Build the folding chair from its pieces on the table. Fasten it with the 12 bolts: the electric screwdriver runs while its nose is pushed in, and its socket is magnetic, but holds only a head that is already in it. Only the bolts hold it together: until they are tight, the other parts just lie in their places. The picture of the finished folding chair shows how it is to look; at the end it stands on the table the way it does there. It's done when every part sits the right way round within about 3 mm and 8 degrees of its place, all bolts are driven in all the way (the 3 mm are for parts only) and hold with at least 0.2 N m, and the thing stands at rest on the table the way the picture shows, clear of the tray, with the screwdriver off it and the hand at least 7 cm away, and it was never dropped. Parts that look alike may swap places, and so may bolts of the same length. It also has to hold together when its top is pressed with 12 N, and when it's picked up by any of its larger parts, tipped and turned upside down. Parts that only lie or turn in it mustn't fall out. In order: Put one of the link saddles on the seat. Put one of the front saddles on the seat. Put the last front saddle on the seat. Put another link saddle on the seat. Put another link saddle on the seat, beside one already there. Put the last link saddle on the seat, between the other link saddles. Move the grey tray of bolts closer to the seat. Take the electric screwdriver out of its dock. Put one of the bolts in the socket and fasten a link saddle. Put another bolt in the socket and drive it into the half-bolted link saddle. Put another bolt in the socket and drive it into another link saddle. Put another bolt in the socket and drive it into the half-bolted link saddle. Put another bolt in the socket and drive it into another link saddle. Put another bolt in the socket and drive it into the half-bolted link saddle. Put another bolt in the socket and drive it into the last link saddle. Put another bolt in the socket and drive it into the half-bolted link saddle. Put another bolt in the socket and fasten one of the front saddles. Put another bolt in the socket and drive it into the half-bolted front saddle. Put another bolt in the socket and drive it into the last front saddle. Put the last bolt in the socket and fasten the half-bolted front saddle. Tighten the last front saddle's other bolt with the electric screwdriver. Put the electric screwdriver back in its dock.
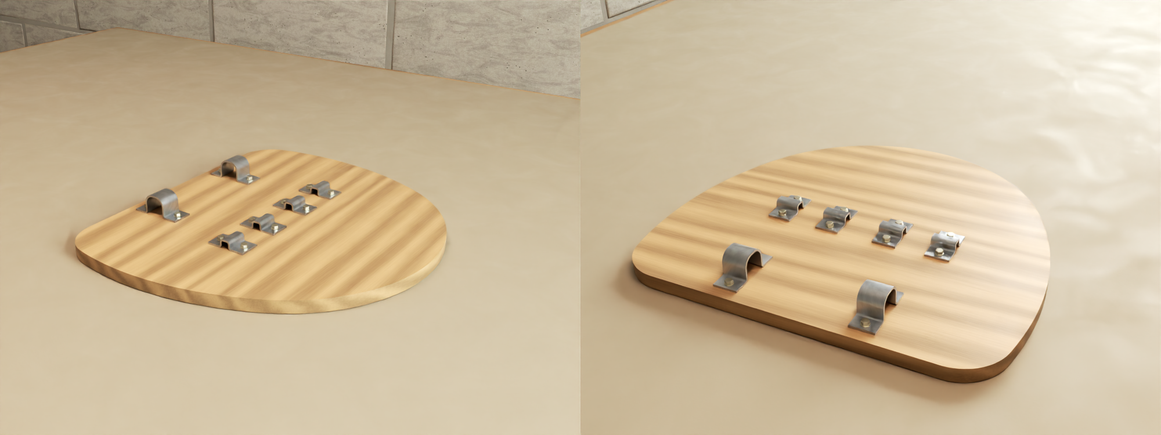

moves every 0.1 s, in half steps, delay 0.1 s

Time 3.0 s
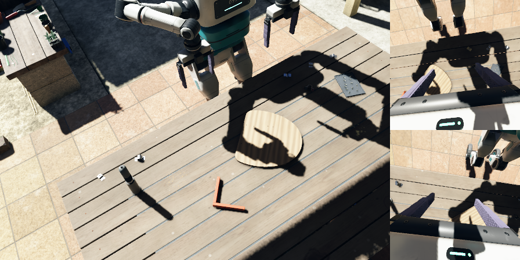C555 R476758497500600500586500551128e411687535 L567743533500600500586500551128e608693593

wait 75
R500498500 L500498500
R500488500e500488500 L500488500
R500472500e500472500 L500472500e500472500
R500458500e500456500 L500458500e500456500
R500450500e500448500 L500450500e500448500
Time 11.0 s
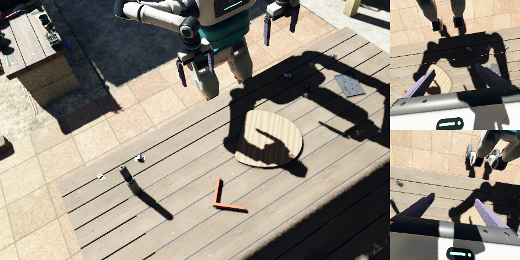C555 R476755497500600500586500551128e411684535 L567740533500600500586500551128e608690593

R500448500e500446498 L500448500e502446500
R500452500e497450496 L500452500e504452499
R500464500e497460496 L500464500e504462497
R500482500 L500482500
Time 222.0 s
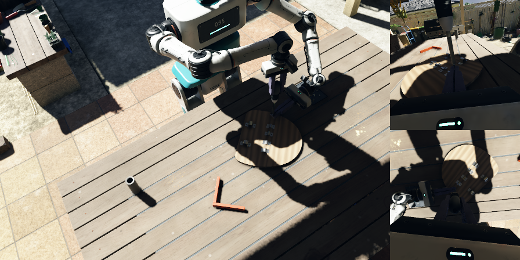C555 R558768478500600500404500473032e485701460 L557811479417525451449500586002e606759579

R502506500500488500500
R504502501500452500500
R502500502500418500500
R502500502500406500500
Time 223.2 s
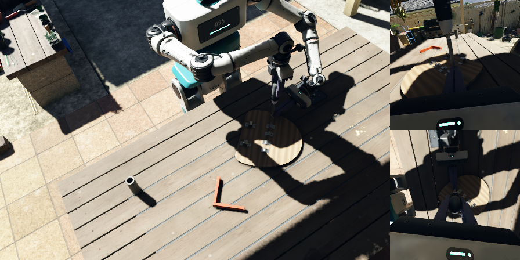C555 R559769479500600500539500408032e486705460 L557811479417526451449500586002e606759579

R500504500500486502500
L500496500498500502500
hold
R498502502500500500500
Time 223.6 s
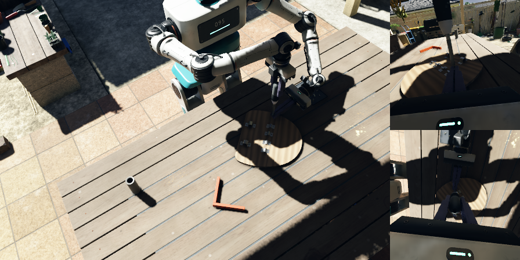C555 R559769479500600501551501414032e486706460 L557811479417525451449500586002e606759579

hold
hold
hold
R500504500500508500500
R500502498500542500500
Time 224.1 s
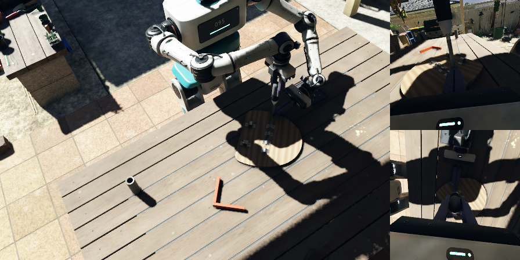C555 R559769479500600500551500414032e486705460 L557811479417525451449500586002e606759579

R500502498500578500500
R500502498500594500500
R500502498500598500500
R499500496500598500500
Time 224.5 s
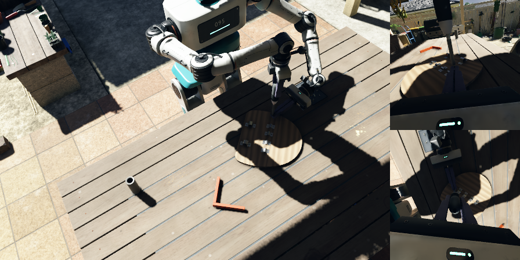C555 R559769479500600500506500400032e486705460 L557811479417525451449500586002e606759579

R497500496500598500500
R498500498500600498500e493486497
R498500498500598500500
R498500498500596500500
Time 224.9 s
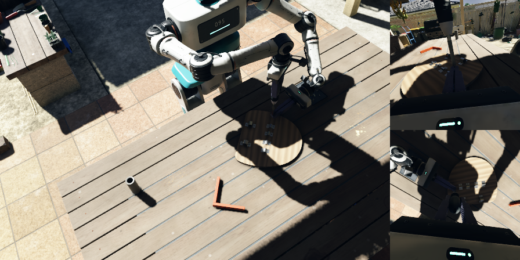C555 R558769478500600501437501423032e485703460 L557811479417525451449500586001e606759579

R498500500500590500500
R498498500500556500500
R498498500500520500500
hold
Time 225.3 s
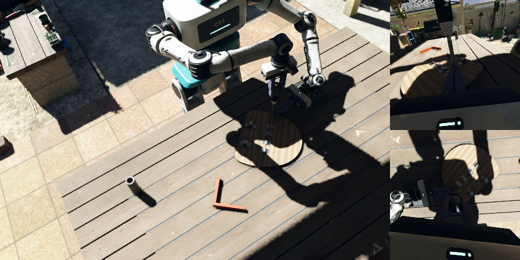C555 R558769478500600500404500472032e485701460 L557811479417525451449500586002e606759579

hold
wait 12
L500500500500500500515
R500498500 L500500500500500500508
L507498505
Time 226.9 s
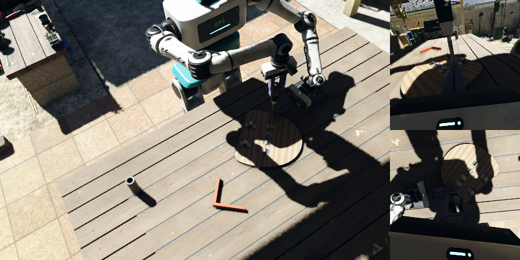C555 R557769478500600500404500473032e484701459 L557811479417525451449500586002e606759579

L522492512
L538482520
R502496500 L547466526
R500496498500490500500 L545460527e520464523
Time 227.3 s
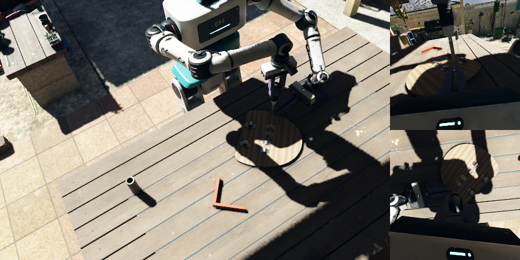C555 R557769478500600500404500473032e485701460 L563808482417525451449500586010e607757581

R497496496500466500500 L534464520
R495498493500438500500 L520476513
R494498489500416500500 L507490507
R492498489500402500500
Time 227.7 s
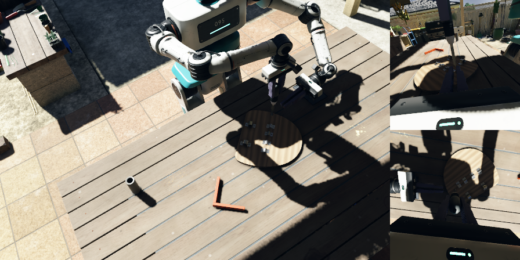C555 R557769477500600500418500443032e484702459 L569802486417525450449500586010e611751585

R492498487500394500500
R490500488500394500500
R490500488500394500500 L500500500
R490502488500394500500
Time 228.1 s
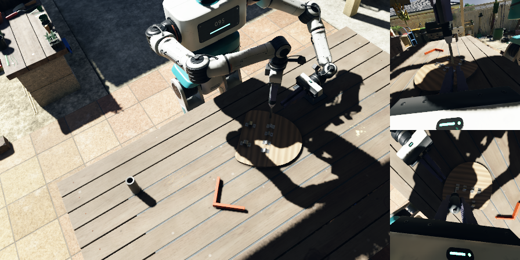C555 R555769474500600500482500402032e482704457 L569802486417525451449500586010e611751585

R492506487500396500500
R494520491500416502500
R495538497500454502500
R498542498
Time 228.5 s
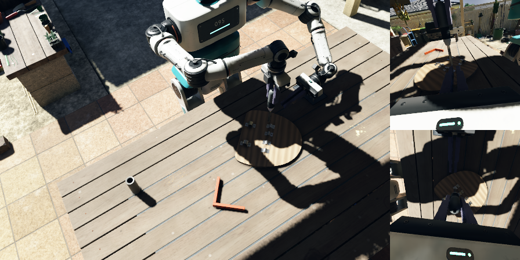C555 R553772472500600500548500412032e480706456 L569802486417525451449500586010e611751585

R500528500500498500500
R500510500
R500502500
hold
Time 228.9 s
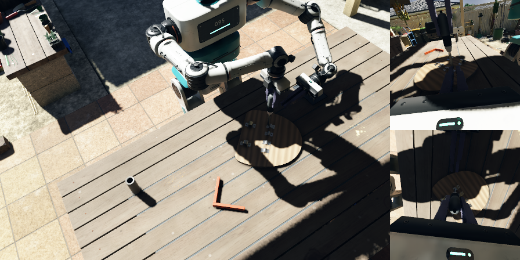C555 R553778472499600500550500414032e480710455 L569802486417525451449500586010e611751585

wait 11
R500498502
R501500506
R504500510
R504502510
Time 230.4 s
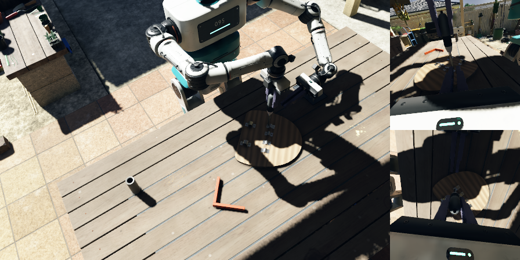C555 R554778472499600500550500413032e481710455 L569802486417525451449500586010e611751585

R501502506
hold
R500500500
R500502500
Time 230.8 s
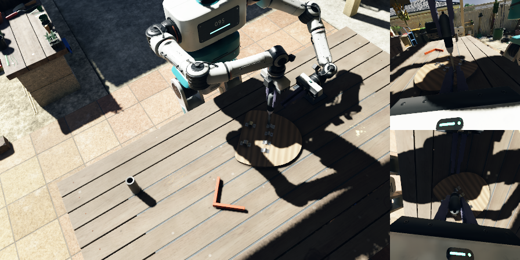C555 R554779474499600500550500413032e481710456 L569802486417525451449500586010e611751585

R500504500
R500504500
R500506500
R500498500
hold
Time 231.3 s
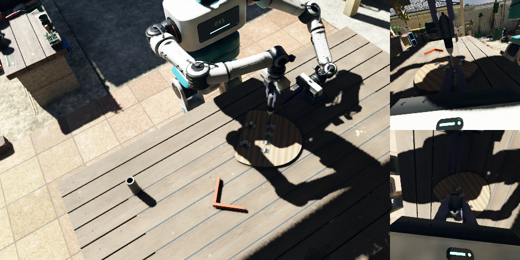C555 R554779473499600500550500413032e481710456 L569802486417525451449500586010e611751585

hold
hold
hold
hold
hold
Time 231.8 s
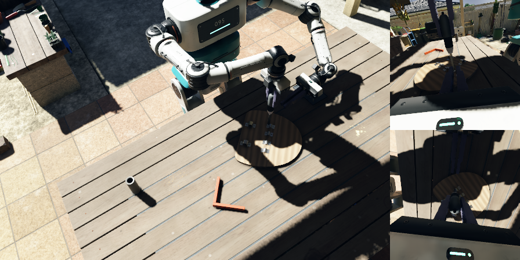C555 R554779473499600500550500413032e481710456 L569802486417525451449500586010e611751585

hold
R498498498 L511500504505494493500
R497498496 L529502513513482481500
R497498496 L551504524525470467500
R498500498 L573508534537460457500
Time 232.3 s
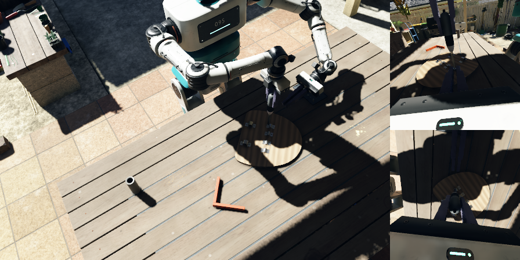C555 R554779473500600500550501413032e481710456 L572802487422532447444500583010e612747590

R497500496 L582508538541456458500
R497500496 L574506542540458464500
R497502494 L569506545541460468500
R499500494 L573508548548458471500
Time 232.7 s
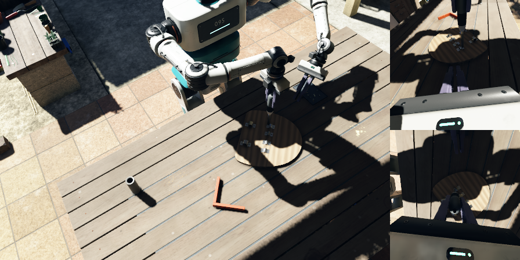C555 R553779473500600501550501414032e480710455 L590804497458571443419499559010e616726605

R501500494 L582514551554456472500
R503502495 L591518555559452476500e511490468
R506502499 L592520561563448479500
R505498503500498498500 L584526560564450485500
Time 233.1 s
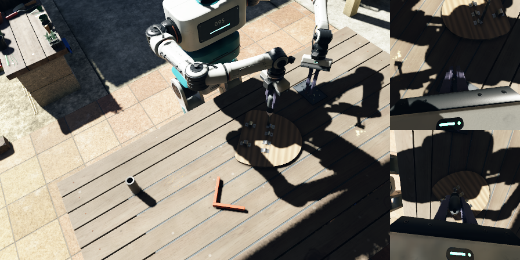C555 R553779472499600500550501413032e481710455 L605806506487592464405499533010e617723603

R503496506 L569534557559456492500
R501500504 L545540539542470497500
R497498505 L519542517
R495498505 L503532506506498499500
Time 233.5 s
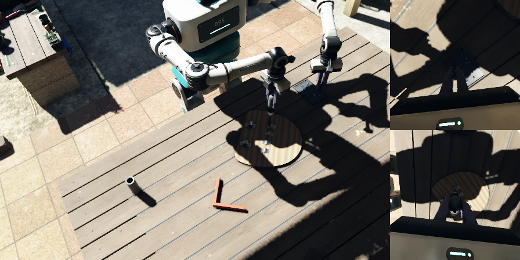C555 R554779472500600500551500414032e481710455 L620813517500600500400500502010e619726590

R496498501 L498514502
R497500496
hold
R499498496
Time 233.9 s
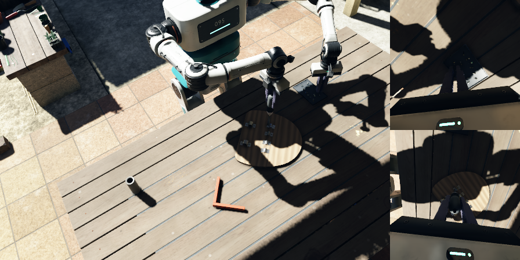C555 R553779472500600500551500414032e480710455 L621817518500600503400500501010e619728588

R501498496
R504498497
R504498501
R503498504
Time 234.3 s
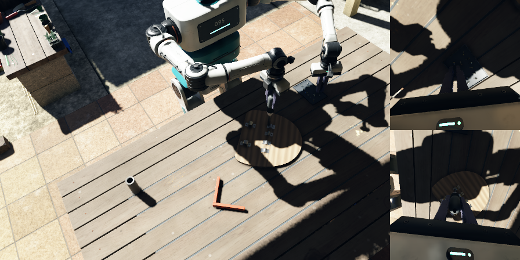C555 R554780472500600500551500414032e480711455 L621817518500600503400500501010e619728588

R503498504
R501498504
R499498504
R496500503
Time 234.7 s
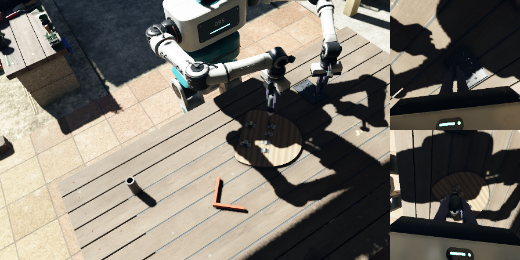C555 R554779472500600500551500414032e481710455 L621817518500600503400500501010e619728588

R496500499
hold
R497498496
hold
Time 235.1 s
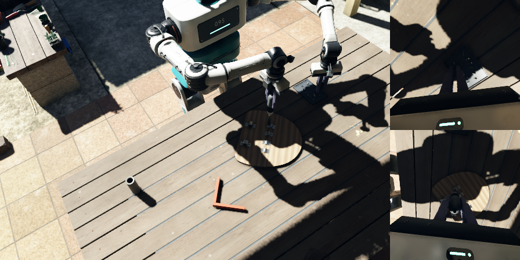C555 R553779472501600500551500414032e480710455 L620817518500600503400500501010e619728588

R502498498
hold
R500498502
hold
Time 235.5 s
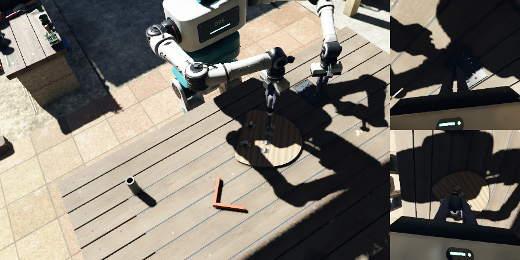C555 R553779472500600500551500414032e480710455 L621817518500600503400500501010e619728588

R500498500
hold
R500500500
R500500500
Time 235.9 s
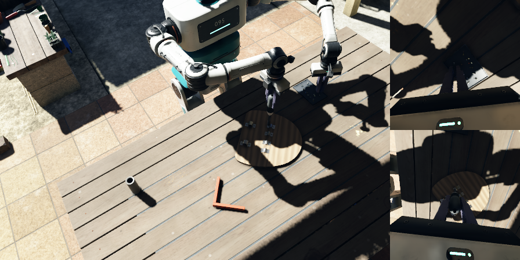C555 R553779472500600500551500414032e480710455 L621817518500600503400500501010e619728588

hold
hold
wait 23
L500508500
R498500498 L500518498500502500500
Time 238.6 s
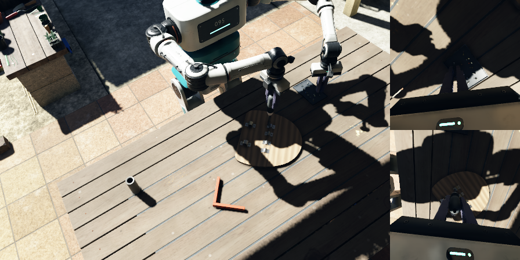C555 R553780472500600500551500414032e480711455 L621817518500600503400500501010e619728588

R497502496 L499522496
R497504496 L499518496
R500502500 L500514498
R502502502 L500512500
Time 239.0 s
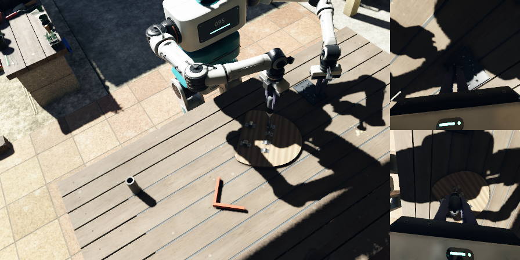C555 R553780472500600500551500414032e480711455 L620821517500600503400500502010e618729586

R504502501 L500508500
R503502504 L500504500500500500503
R499502504 L500502500500500500503
R497502505 L500502500500500500497
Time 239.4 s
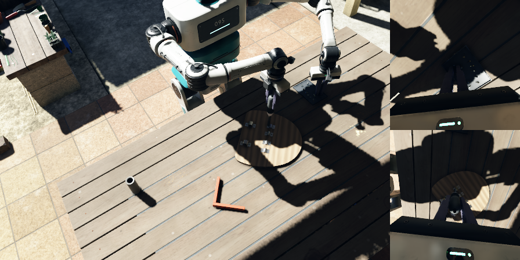C555 R553780472500600500551500414032e481711455 L620822517500600503400500502010e618730586

R496504501 L498502500
R496504499 L498502500500500500487
R497502496
R499502496
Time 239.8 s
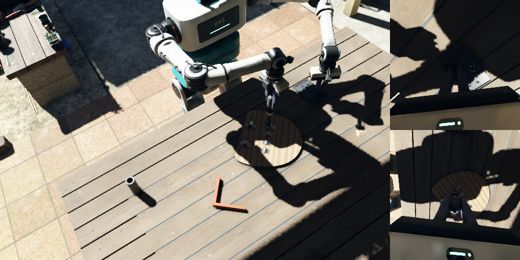C555 R553780472501600500551500414032e480711455 L620822517500600503400500502012e618730586

R502504498
hold
R502502500
R504502501
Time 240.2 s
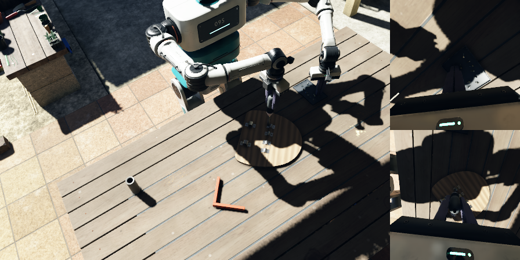C555 R553780472500600500551500414032e480711455 L620822517500600503400500502001e618730586

R502502502
R500504500
R498504498
hold
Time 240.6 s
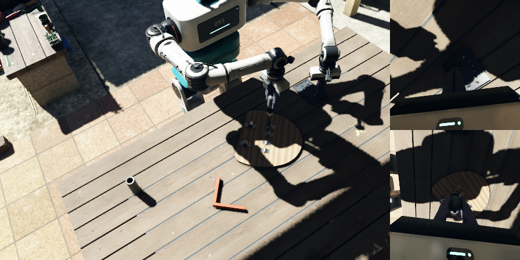C555 R553780472500600500551500414032e480711455 L620822517500600503400500502002e618730586

hold
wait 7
R502502502
R504500501
hold
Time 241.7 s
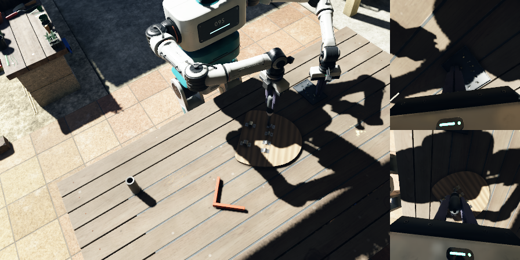C555 R553780472500600500551500414032e481711455 L620822517500600503400500502002e618730586

R502502500
R498502502
R496502503
R496502501
